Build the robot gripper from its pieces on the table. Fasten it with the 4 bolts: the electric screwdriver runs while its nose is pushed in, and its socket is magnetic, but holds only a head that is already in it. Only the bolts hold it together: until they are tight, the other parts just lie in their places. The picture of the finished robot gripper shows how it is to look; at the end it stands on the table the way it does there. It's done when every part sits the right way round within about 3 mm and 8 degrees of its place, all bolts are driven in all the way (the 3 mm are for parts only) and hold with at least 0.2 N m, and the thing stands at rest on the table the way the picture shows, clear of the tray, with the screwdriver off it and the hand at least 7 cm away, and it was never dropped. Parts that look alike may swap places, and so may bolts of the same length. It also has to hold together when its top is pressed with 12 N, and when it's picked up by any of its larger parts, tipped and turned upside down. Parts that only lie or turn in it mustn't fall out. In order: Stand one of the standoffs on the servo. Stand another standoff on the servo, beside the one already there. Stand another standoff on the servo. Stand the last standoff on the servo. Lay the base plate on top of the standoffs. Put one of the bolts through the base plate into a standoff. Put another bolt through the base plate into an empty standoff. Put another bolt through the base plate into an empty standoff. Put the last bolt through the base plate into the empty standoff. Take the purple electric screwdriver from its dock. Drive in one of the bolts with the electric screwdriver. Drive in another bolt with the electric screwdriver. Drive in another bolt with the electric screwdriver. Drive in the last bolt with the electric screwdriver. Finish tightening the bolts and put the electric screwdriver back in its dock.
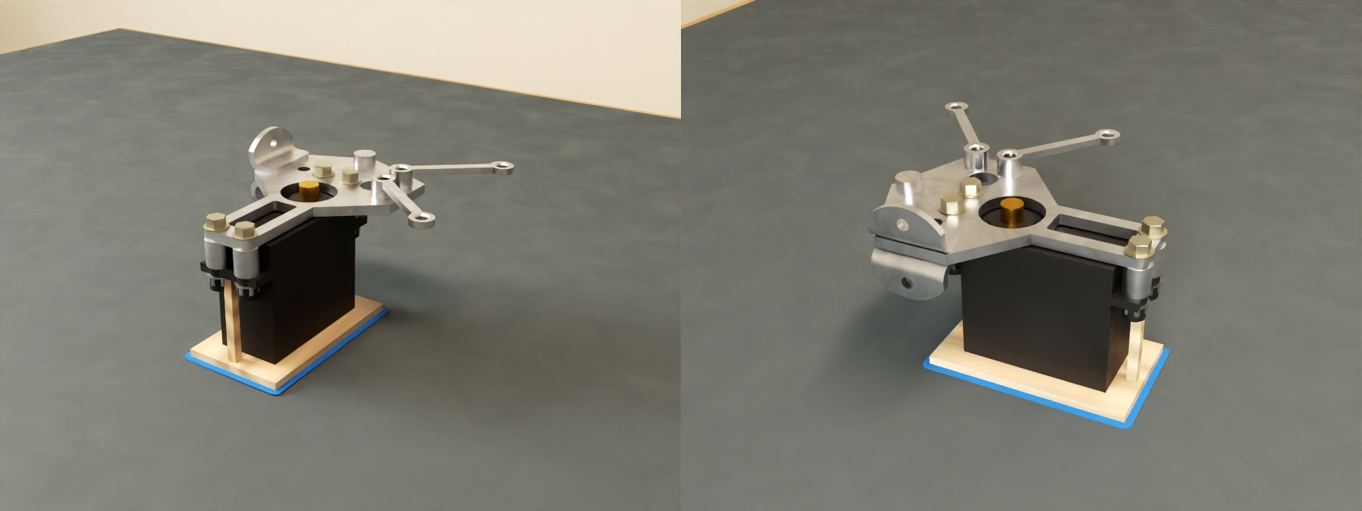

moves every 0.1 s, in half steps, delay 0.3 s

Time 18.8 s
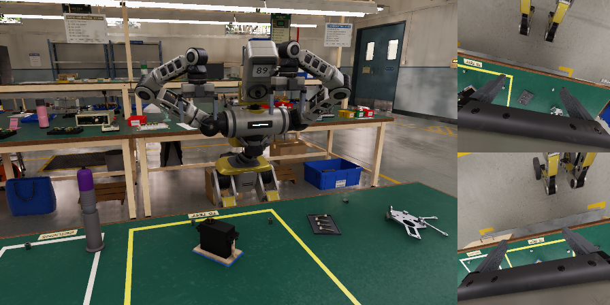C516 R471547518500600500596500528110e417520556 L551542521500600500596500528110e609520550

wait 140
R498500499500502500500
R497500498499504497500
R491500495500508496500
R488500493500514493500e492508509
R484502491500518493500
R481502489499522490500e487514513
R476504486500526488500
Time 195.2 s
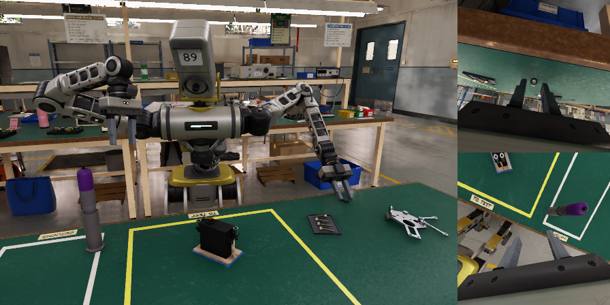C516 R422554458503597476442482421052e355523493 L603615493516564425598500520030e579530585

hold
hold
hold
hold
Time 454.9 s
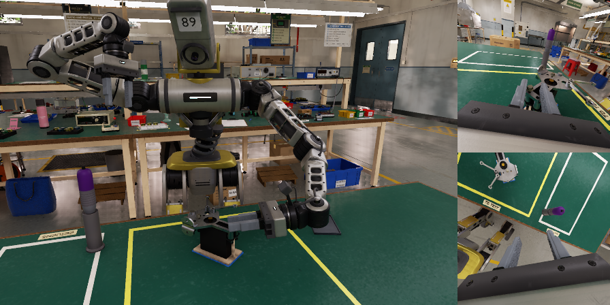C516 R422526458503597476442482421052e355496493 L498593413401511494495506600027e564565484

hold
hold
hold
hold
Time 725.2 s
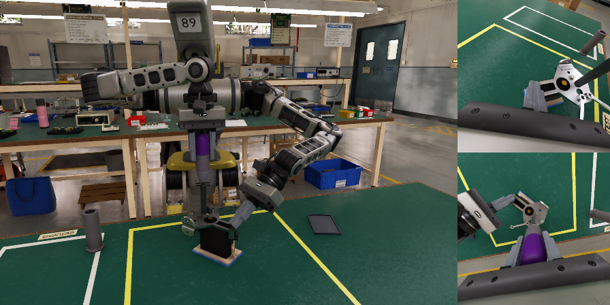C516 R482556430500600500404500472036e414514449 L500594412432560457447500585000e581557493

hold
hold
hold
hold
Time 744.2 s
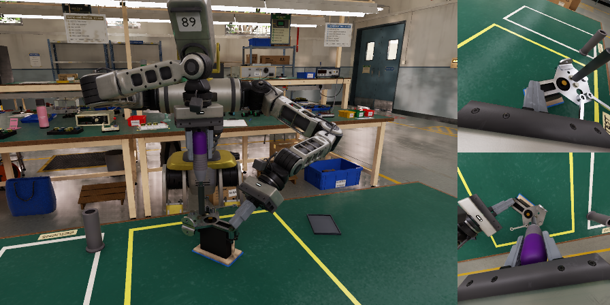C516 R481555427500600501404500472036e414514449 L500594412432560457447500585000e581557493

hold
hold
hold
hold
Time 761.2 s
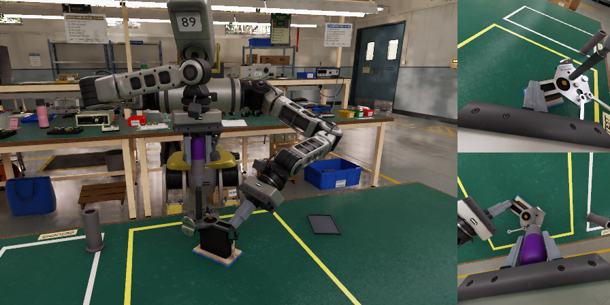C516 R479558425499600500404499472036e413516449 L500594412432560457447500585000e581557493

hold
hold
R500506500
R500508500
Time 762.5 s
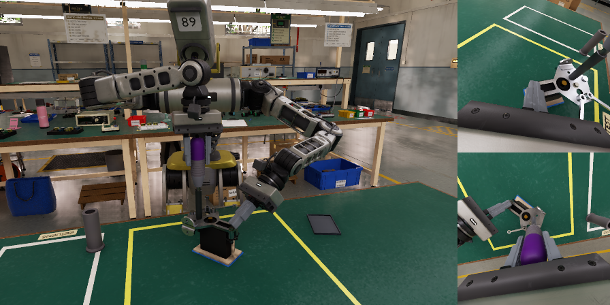C516 R479558425499600500404499472036e413516449 L500594412432560457447500585000e581557493

hold
hold
hold
hold
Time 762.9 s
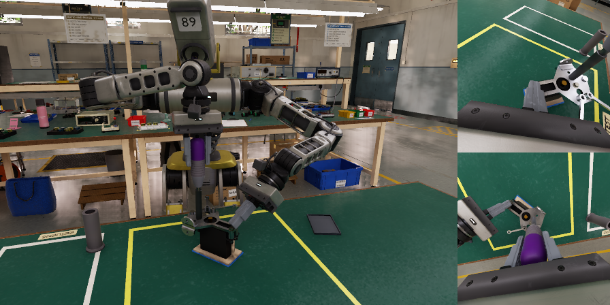C516 R479558426499600499404499472036e413516449 L500594412432560457447500585000e581557493

hold
R500504500
R500496500
R500490500
R500486500
R503482506
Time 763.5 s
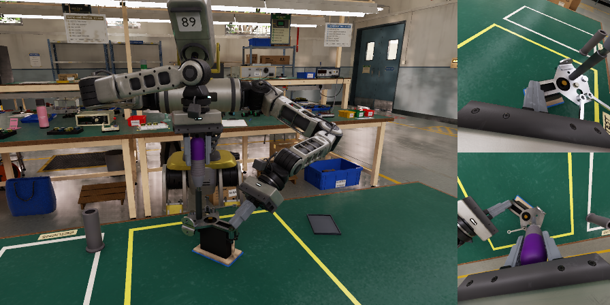C516 R479558426499600499404499472036e413516449 L500594412432560457447500585000e581557493

R508484514 L501518503
R511494516
R511500516
R511504513 L501520503
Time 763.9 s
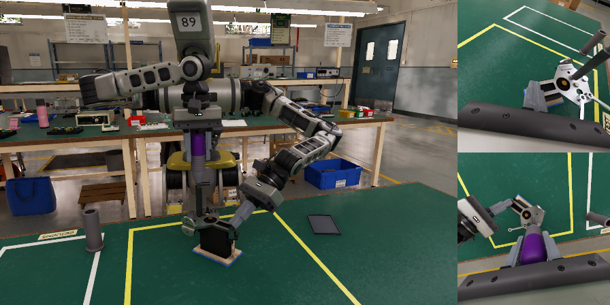C516 R480555427499600501404500472036e413515449 L500594412432560457447500585000e581557493

R508504507
R503504502
hold
hold
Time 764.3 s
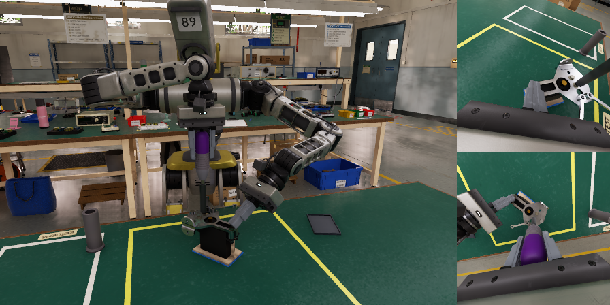C516 R482555430499600500404500472036e414515449 L500594412432560457447500585000e581557493

hold
hold
hold
hold
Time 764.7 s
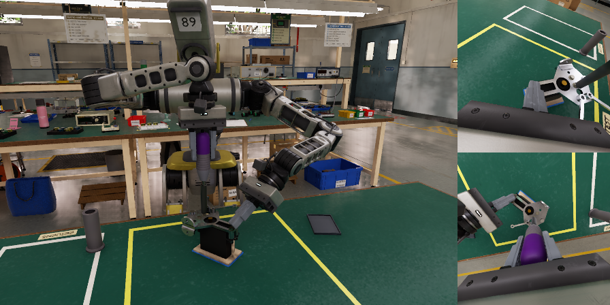C516 R482556430499600500404500472036e415515449 L500594412432560457447500585000e581557493

hold
R501502498
R501508498
R501510498
R499512497
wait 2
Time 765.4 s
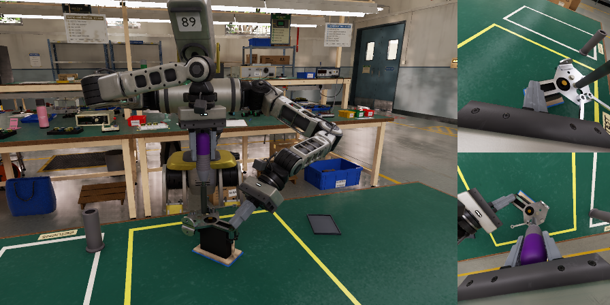C516 R482556430499600500404500472036e415515449 L500594412432560457447500585000e581557493

R498510499
hold
R497510501
hold
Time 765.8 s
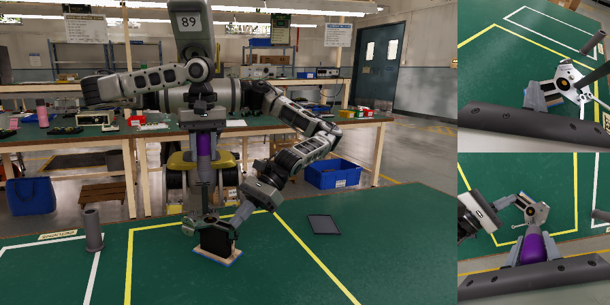C516 R483557430501600500404501472036e414515449 L500594412432560457447500585000e581557493

hold
hold
R497510501
hold
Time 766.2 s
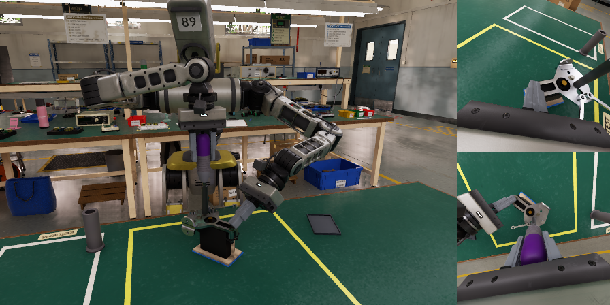C516 R483557430501600499404500472036e414515449 L500594412432560457447500585000e581557493

R497512501
hold
hold
R502508501
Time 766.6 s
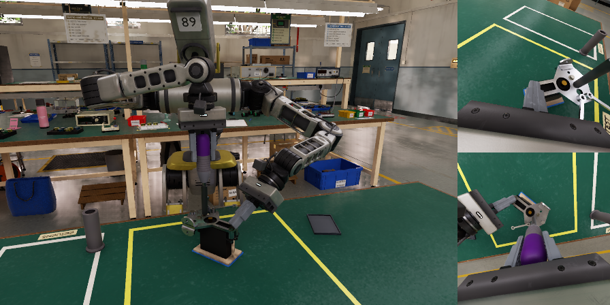C516 R482557430501600499404500472036e414515449 L500594412432560457447500585000e581557493

hold
hold
hold
hold
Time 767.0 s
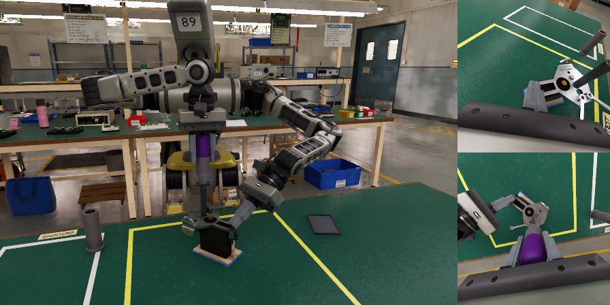C516 R482557430499600499404499472036e414516449 L500594412432560457447500585000e581557493

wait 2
R502508501
R502510501
hold
R500508500
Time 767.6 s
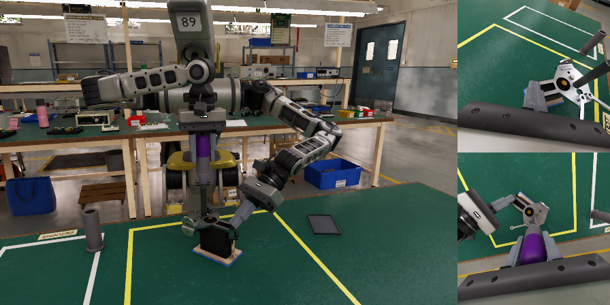C516 R482557430499600499404499472036e414516449 L500594412432560457447500585000e581557493

R500510500
hold
R502510501
hold
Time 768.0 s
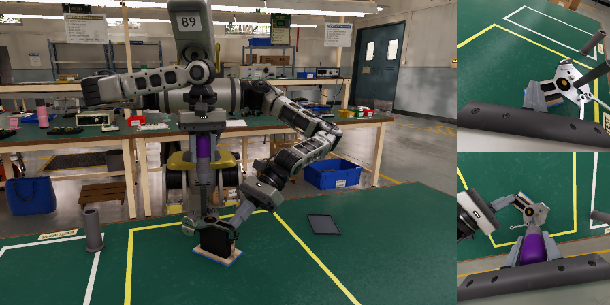C516 R482558430499600499404499471036e414516449 L500594412432560457447500585000e581557493

hold
hold
R500510500
hold
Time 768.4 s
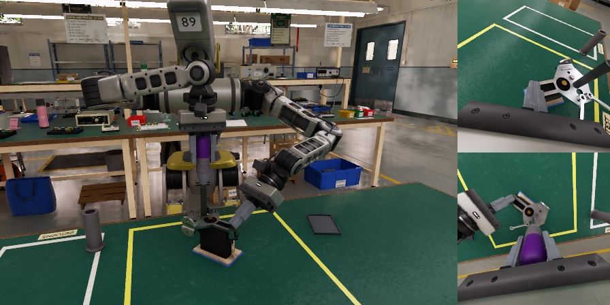C516 R482558430499600499404499472036e414516449 L500594412432560457447500585000e581557493

hold
hold
hold
R502506501
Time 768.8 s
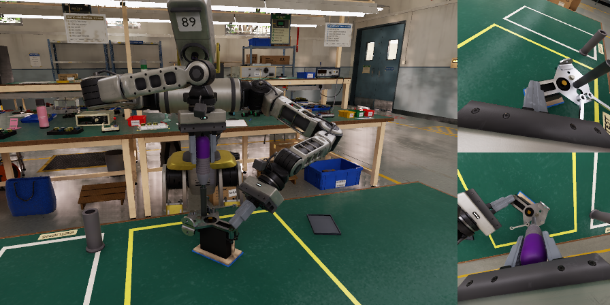C516 R482558430499600499404499472036e414516449 L500594412432560457447500585000e581557493

R502498501
R502490501
R503486499
R500482496
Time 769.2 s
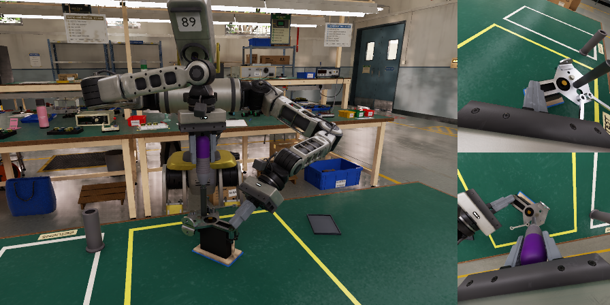C516 R482558430499600499404499472036e414516449 L500594412432560457447500585000e581557493

R494484490
R488494481 L501518503
R487500479
R490504482 L501520503
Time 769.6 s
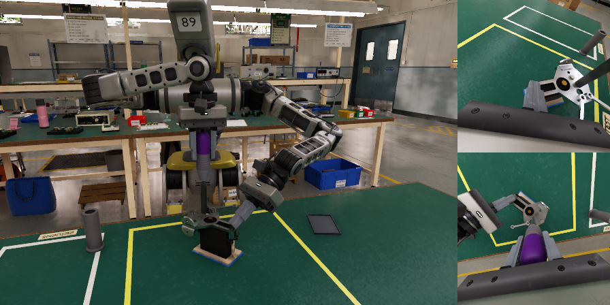C516 R482555429499600500404499472036e415515449 L500594412432560457447500585000e581557493

R494504490
R499504495
R499502497
hold
